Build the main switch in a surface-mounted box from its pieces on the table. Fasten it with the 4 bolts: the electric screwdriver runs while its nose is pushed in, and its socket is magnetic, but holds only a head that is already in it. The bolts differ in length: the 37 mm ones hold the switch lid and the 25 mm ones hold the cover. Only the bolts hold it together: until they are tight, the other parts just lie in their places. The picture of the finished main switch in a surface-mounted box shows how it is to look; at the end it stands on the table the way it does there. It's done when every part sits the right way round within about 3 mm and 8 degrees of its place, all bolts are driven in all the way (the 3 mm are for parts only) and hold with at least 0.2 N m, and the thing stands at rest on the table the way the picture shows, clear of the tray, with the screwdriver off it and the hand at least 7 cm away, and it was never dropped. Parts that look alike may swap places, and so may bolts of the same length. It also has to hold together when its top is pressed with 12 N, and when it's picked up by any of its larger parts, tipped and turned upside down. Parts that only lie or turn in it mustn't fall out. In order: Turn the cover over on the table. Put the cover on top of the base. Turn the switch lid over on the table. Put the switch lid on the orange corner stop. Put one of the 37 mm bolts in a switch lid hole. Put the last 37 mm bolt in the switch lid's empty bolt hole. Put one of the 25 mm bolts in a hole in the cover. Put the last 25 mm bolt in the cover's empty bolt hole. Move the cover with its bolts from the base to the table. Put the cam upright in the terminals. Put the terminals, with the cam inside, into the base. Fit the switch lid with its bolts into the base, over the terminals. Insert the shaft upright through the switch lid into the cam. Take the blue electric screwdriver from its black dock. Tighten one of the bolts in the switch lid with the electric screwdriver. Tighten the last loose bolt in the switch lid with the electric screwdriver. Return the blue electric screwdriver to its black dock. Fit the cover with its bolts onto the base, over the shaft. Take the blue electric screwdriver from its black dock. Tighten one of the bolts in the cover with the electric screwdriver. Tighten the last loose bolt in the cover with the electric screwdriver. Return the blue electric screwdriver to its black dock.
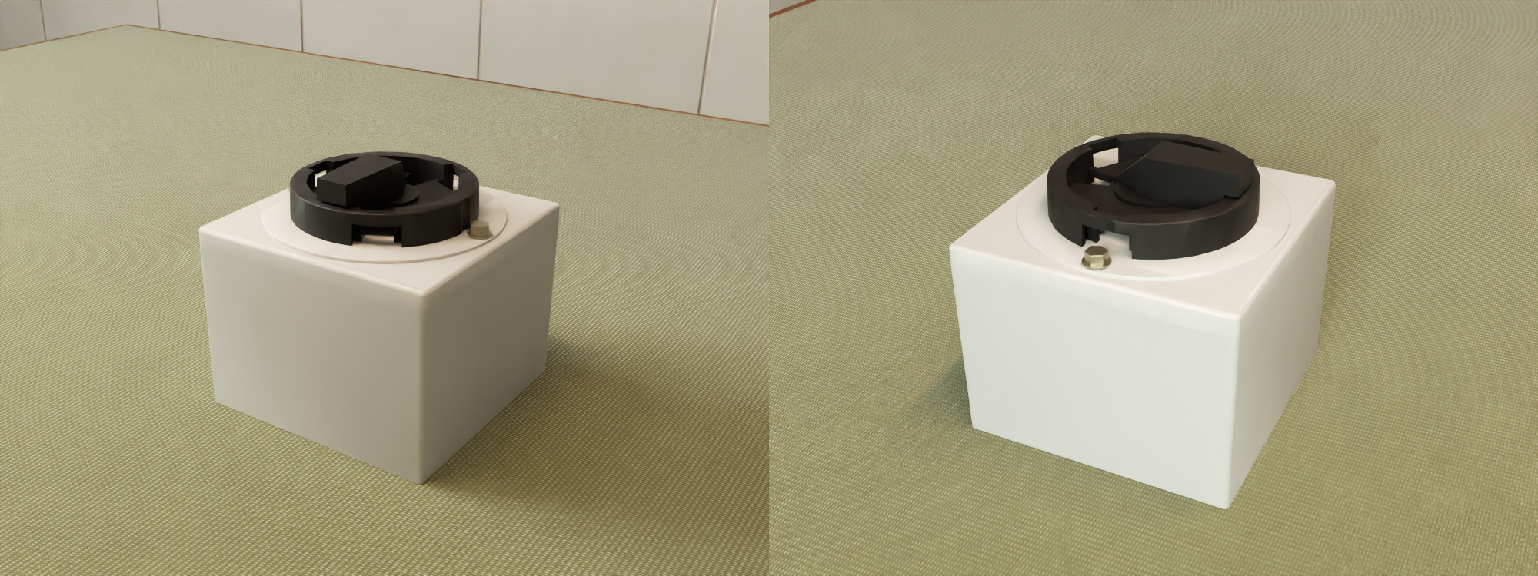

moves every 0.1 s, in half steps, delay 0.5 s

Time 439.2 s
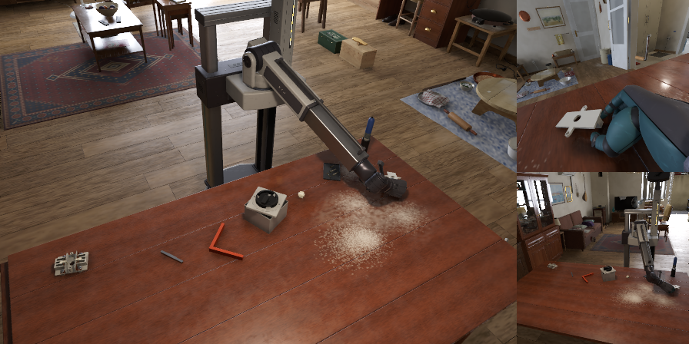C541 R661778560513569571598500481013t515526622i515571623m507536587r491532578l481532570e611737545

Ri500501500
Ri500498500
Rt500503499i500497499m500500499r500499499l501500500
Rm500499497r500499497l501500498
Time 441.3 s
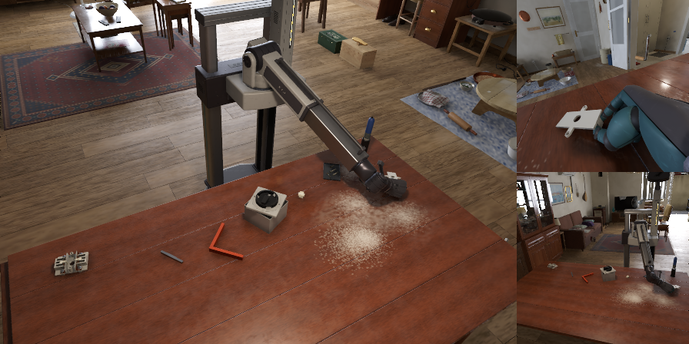C541 R661778560513569571598500481000t515536622i516560622m507535581r492530573l482531566e611737545

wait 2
R503496500500496500500
R509488501497490500500
R515482503496484499500
R519476504494480501500
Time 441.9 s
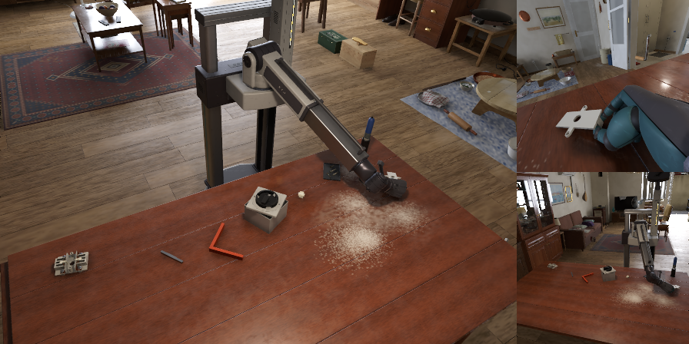C541 R661778560513569571598500481000t515536622i516561622m507535580r492530572l483531565e611737544

R521474505492478501500
R520472507490476500500
R519472511488476499500
R518474513486478499500t500503499
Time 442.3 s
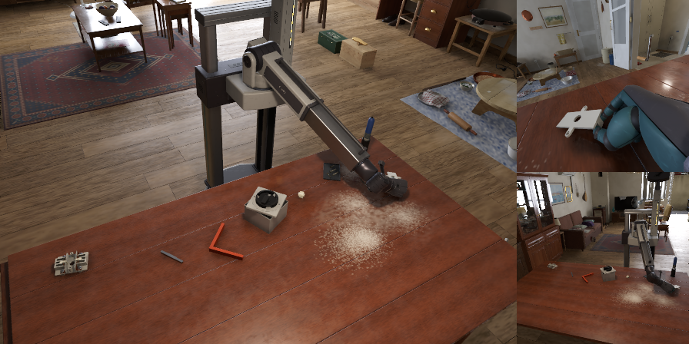C541 R663776561509570571599500488000t515536622i516561622m507535580r492530572l483531565e615735543

R515474516482478497500
R514476518481476496500
R513476519479478495500
R510478520478478496500
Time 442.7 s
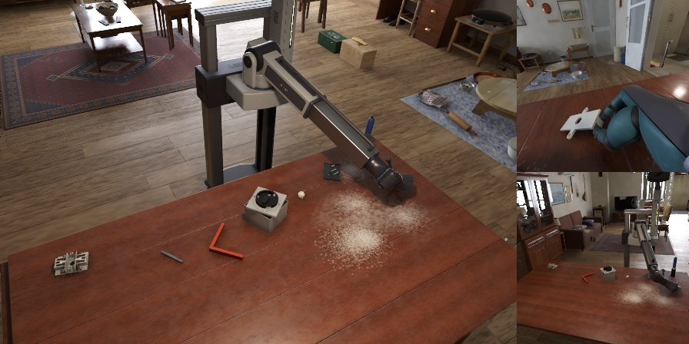C541 R666771562498574567600500503000t515536622i516561622m507535580r492530572l483531565e624728542

R508480523479478495500
R508480523479478495500
R504480522479478492500
R504480525479478492500
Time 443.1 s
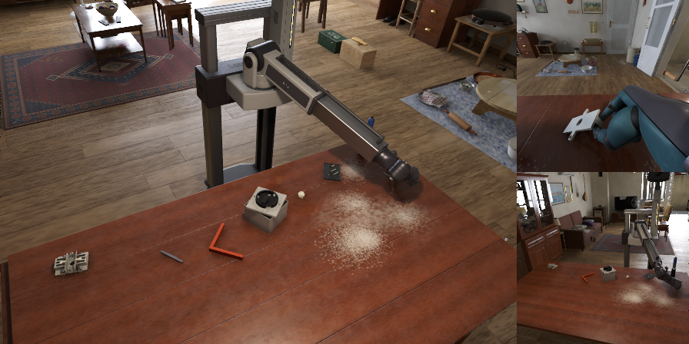C541 R670767565490583555598499519000t515536622i516560622m507535580r492530572l483531565e631720547

R501482526480478490500
R497486525480478490500
R494488525481480489500
R493486527479482488500
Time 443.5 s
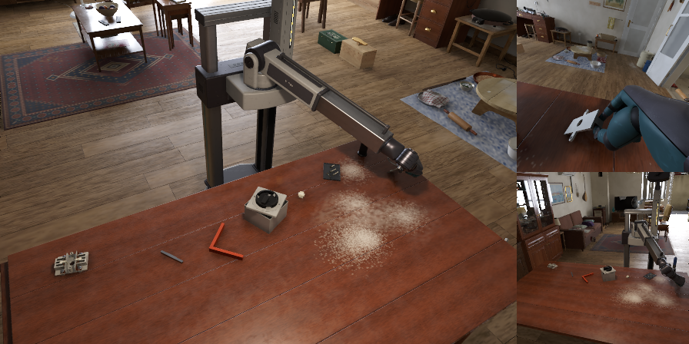C541 R671763570486591539594500534000t515536622i516560622m507535580r492530572l483531565e635713554

R490488527478484486500
R484488528478490486500
R481490526479494488500
R478494526484498488500t501503499
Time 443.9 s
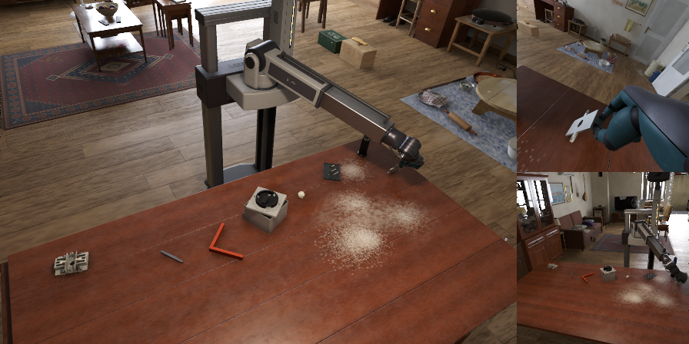C541 R671760575487597523587500549000t515536622i516560622m507535580r492530572l483531565e635707562

R480498528487498491500
R480500528490500493500
R480500525
R480500525498500499500
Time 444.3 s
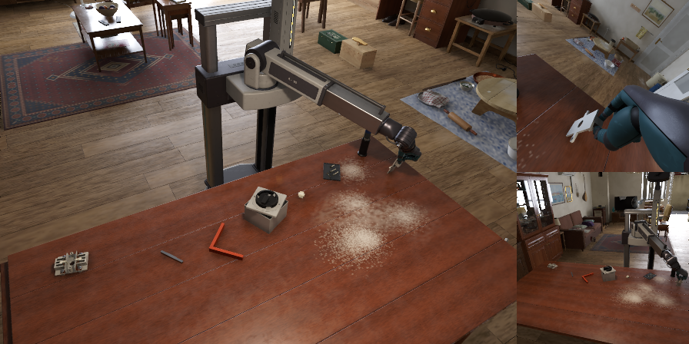C541 R669758580496600506582500557000t515536622i516560622m507535580r492530572l483531565e630703574

R481502523
R481504523
R482506524
R481508526t500502500
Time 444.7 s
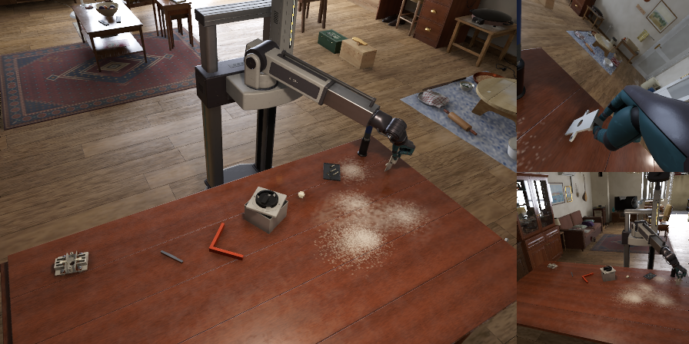C541 R666757586502600497582500558000t516536622i516560622m507535580r492530572l483531565e623702582

R482510524
R481512523
R482514522
R483514520
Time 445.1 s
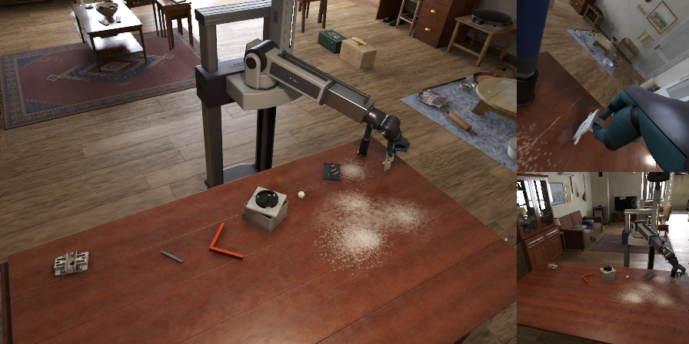C541 R662758591502600496582500558000t516537621i516559621m507535580r492530572l483531565e619703588

R484516518
R484520518
R485522517
R488520516
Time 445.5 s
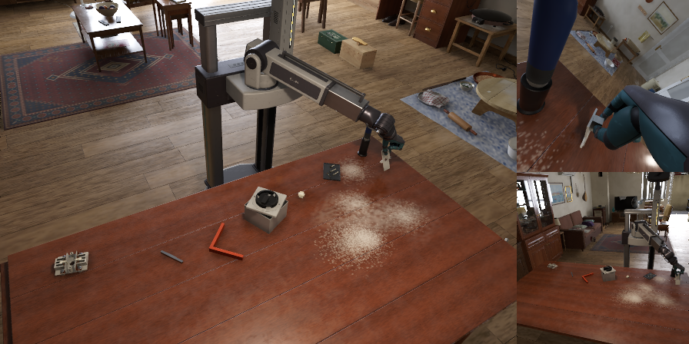C541 R657760597502600497582500558000t516538622i516559621m507535580r492530572l483531565e615705593

R491518513
R491518509
R493516507
R493514507
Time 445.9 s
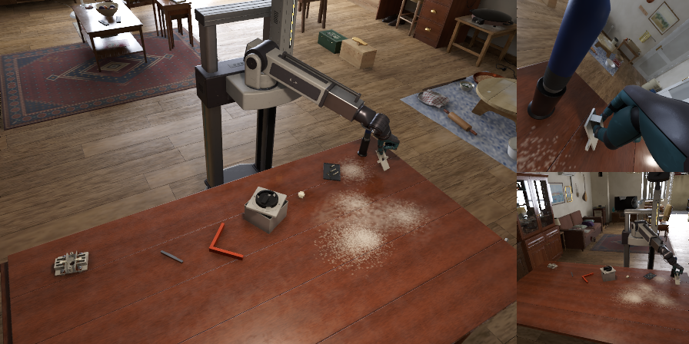C541 R655764601502600497582500558000t516538622i516559621m507535580r492530572l483531565e612708596

R494514505
R495516504
R495518504
R495516504
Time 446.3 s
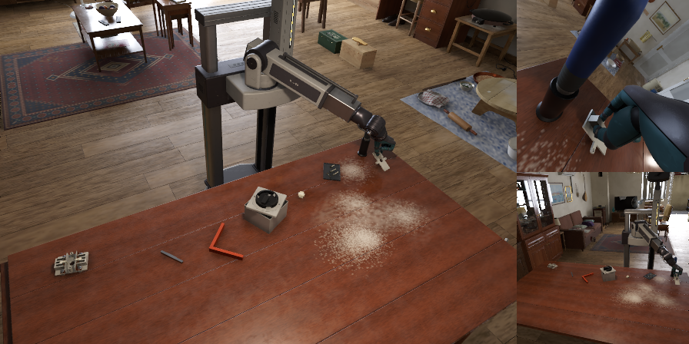C541 R653768604502600497582500558000t516538622i516559621m507535580r492530572l483531565e610711599

R495516504
R495516504
R496516502t499502499
R497512500
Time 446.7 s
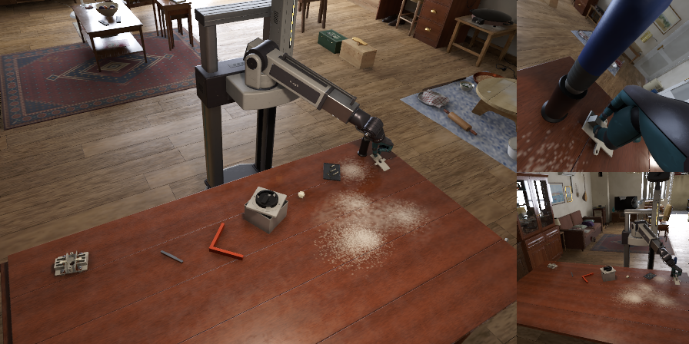C541 R652771605502600497582500558000t516538622i516559621m507535580r492530572l483531565e609714600

R498508499
hold
R498500499
hold
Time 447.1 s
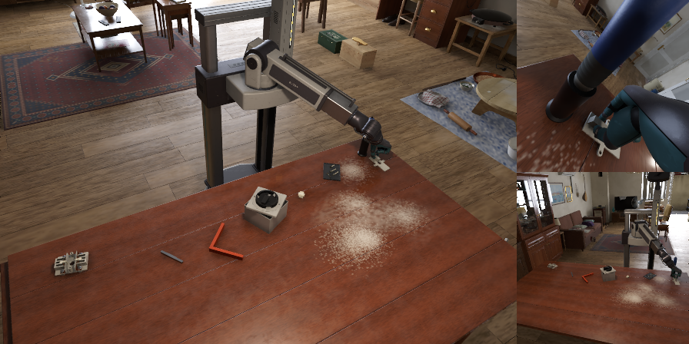C541 R651775607502600497582500558000t516538622i516559621m507535580r492530572l483531565e609717601

hold
hold
Rt500501500i500499500r500500499
Rt500501500i500499500r500500499
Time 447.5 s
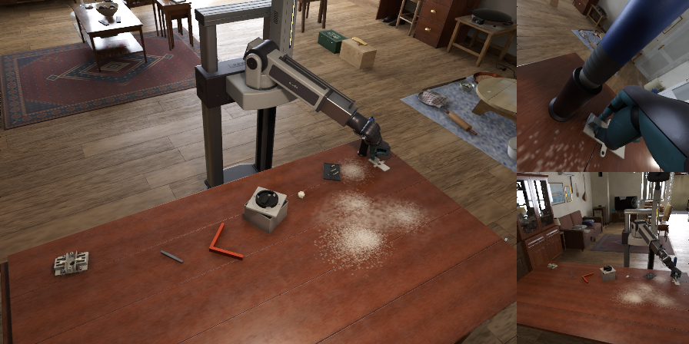C541 R650777607502600497582500558000t515538621i516559621m507535580r492530572l483531565e608718601

Rt500499500i500501500r499500500
Rr499500500
Rt500498500i500502500r500500499
Rr500500499
Rt500495500i500505501r501500500l500500501
Rt500491500i499508501m500501503r500500502l500501502
Rt500490500i499509501r500501503l500500504
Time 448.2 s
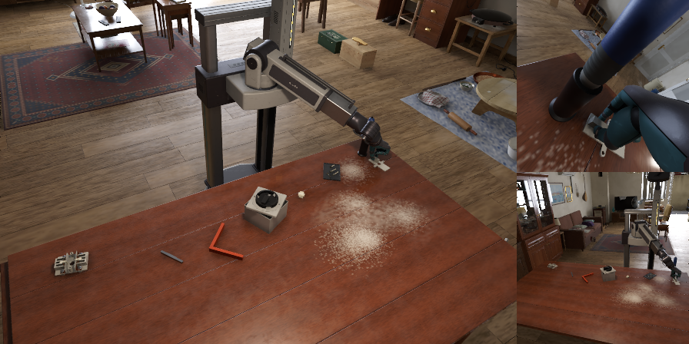C541 R650776607502600497582500558000t515537622i516560622m507535580r491530573l483531565e608718601

Rr499501503
Rm500501503r499501503l500501504
hold
Ri500499500
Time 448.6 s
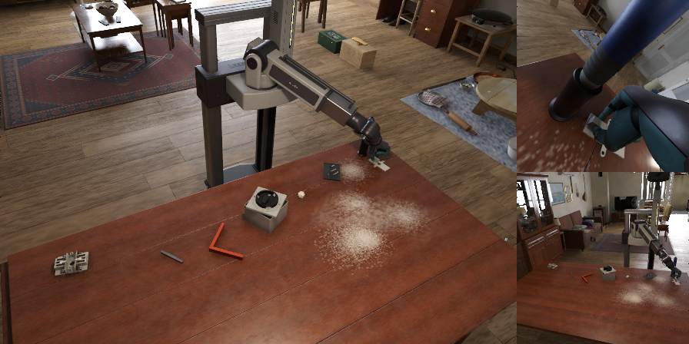C541 R650776607502600497582500558002t515532622i516565622m507535581r492530573l482531565e608718601

Ri500499500m499500502
hold
Rm500500501
hold
hold
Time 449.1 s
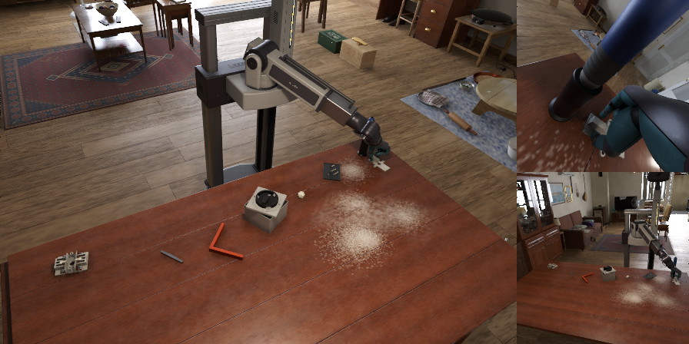C541 R650776607502600497582500558013t515525622i515570623m506536586r491532578l482532570e608718601

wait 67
R500498497
R500490497
R500480497
R500466497
R500458497
R500462497501500498500
R500474497
R500488497
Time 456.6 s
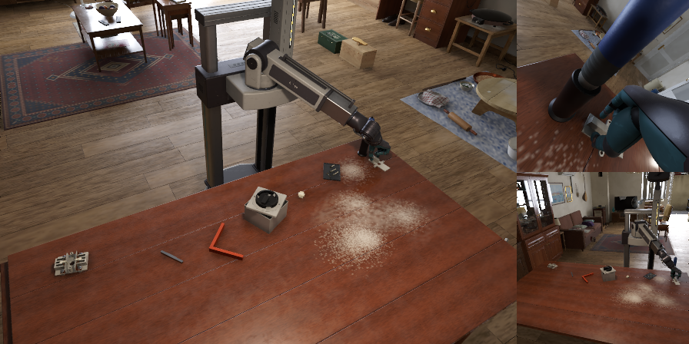C541 R651774607502600497582500558013t515525622i515570623m507536587r491532578l482532570e608716601

hold
hold
hold
hold
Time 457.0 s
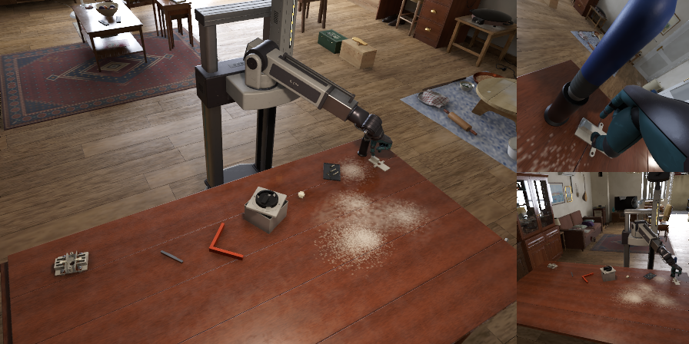C541 R651767607503600497582500558013t515525622i515570623m507536587r491532578l482532570e608710601

hold
Rt500497501i500505500m499502503
Rt500487502i500515500m499510515
Rt500476502i503524499m497535533
Rt501474500i506528496m499555533
Rt501477499i506521496m498554521
Rt500485498i506511497m503536506
Rm503519499
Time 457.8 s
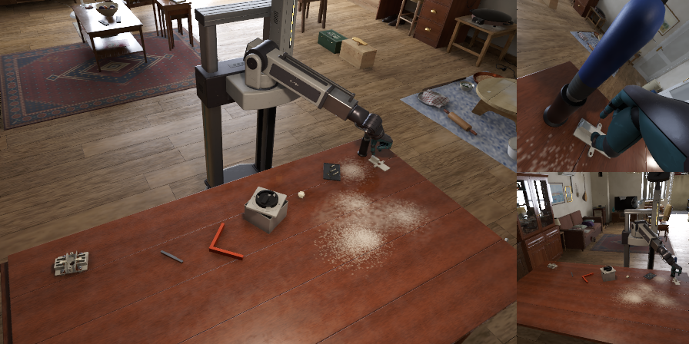C541 R651767607503600497582500558016t515524622i515572623m506537588r491532578l482532570e608710601

hold
hold
hold
Rm500501500
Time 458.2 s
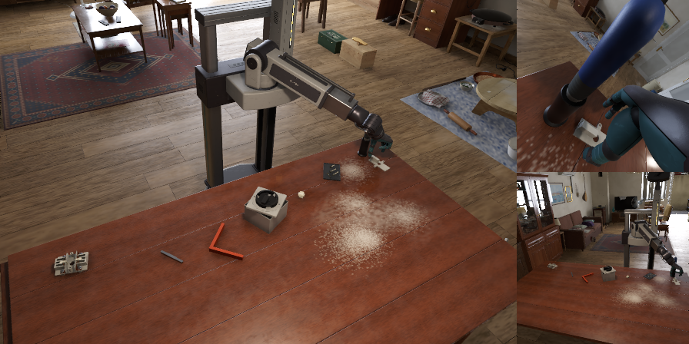C541 R651767607503600497582500558091t515493623i522603619m504597624r491532578l482532570e608710601

hold
hold
hold
hold
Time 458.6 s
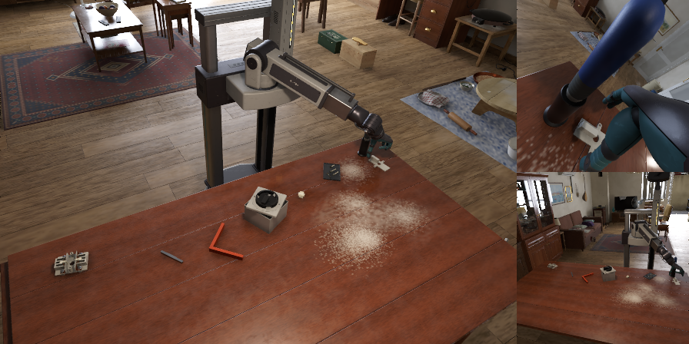C541 R651767607503600497582500558093t515489622i524603619m507605623r491532578l482532570e608710601

Rt500503500i500498501m500497500
Rt500506501m500497501
Rt501514502i500494502m500493501r500499497l501499498
Rt501525502i499489503m499487501r500499496l501499496
R501500498t501523501i499489503m500487501l502499496
R502500497502498501500t501528497i499485502m500484499r500499496l502500496
Rt501517496i500488501m500488498r500499496l502500496
Rt499484499i501503500m500504499r500501503l499501506
R500500497t499480500i501504500m500505500r500501505l499501507
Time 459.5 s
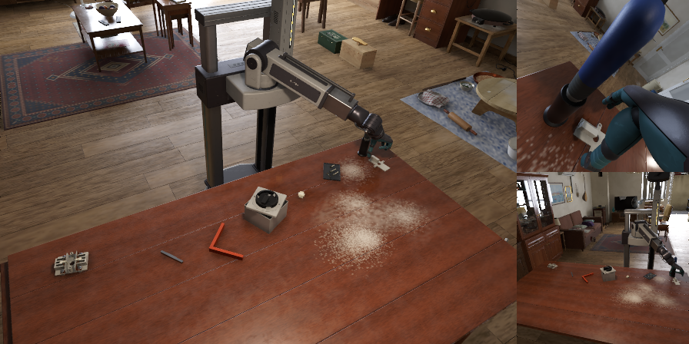C541 R651767607503600497582500558086t515499623i524599620m507600624r491531577l482532569e608710601

R501500496t499482500m500505500r500501503l500501503
R501500496502500501500t500498499i500496500m500496500r500500501l500501503
Rt500505500i500497501m500497500l500501501
R501500496502498501500t500514499i500494501m500493500r500499497l500500499
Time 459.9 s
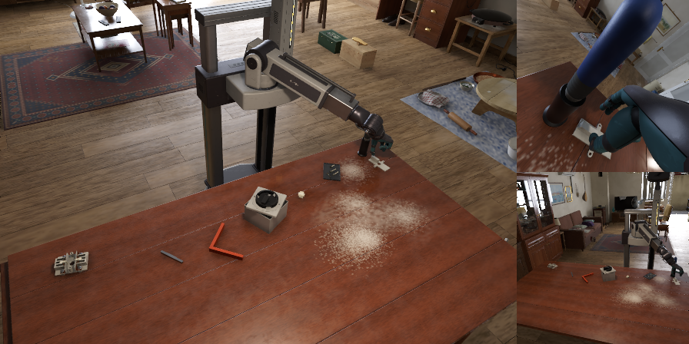C541 R651767606502600498581500558044t516524622i523584623m506584623r491530573l483531564e609710600

Rt501525496i499488500m500488498r500499496l501499496
Rt501522496r500499496l502499496
R500500497t502522494i499487499m500487497r500499496l502500496
Rt501513496i500489498m500489498r500499496l502500496
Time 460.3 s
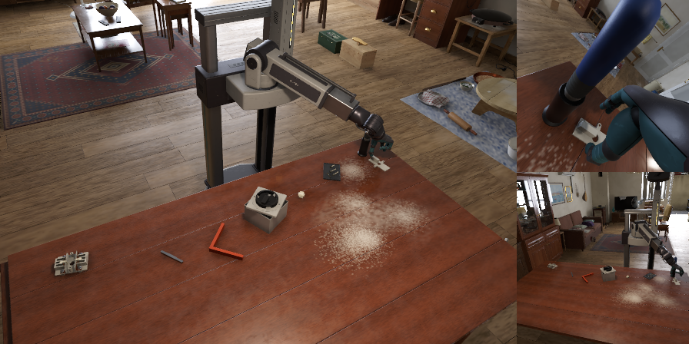C541 R651767606501600498581500559062t515509622i523586623m506586623r491531578l482532569e609710600

R501500496502498501500t501513495i500488498m499489498r500499496l501499496
Rt500507498i500490498m499491499r500499496l500499496
Rt498482506i501505501m500505503r500501503l500500503
Rt498482508i501506502m501506504r500502507l498502510
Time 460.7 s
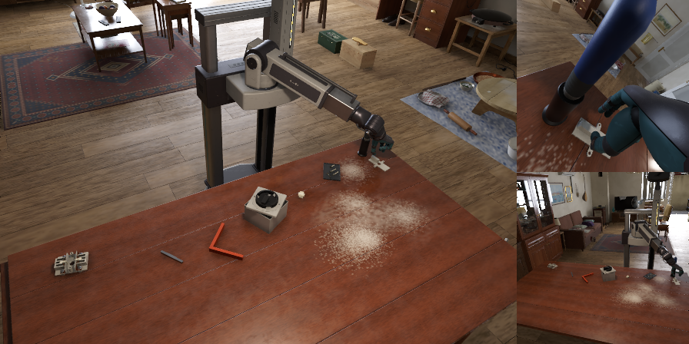C541 R651767606501600498581500559025t516534618i523574623m506574621r492530574l483531565e610710599

R500500497i501506502m501504503l499502510
R501500496r500501503
Ri500499500m500499500r500500501
hold
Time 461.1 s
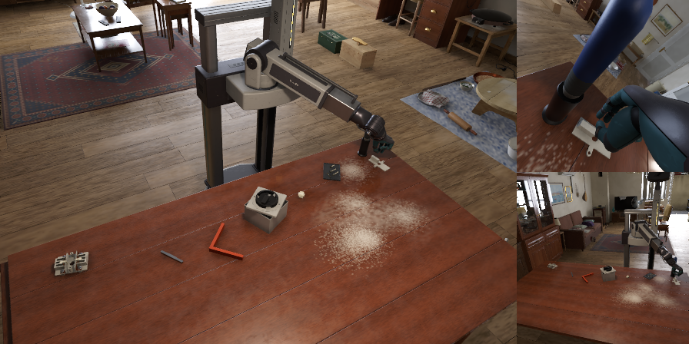C541 R652767605501600499580500560002t517545615i523562621m506563619r492529570l484530561e610710598

hold
hold
hold
hold
